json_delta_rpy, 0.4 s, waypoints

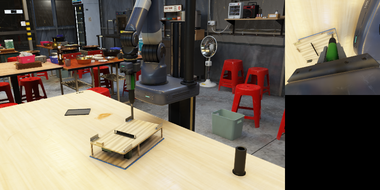R 280 94 1009, 0 -1 -100, -95 -32 0, 30. Base. Camera 979 1099 1332, -58 -76 -29, -79 61 -3

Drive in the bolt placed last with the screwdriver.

{"arm": {"position": {"x": -2.8, "y": 1.0, "z": -8.9}, "grip": 0.00}, "base": {"forward": 0.0, "left": 0.1, "turn_left": 0.0}}
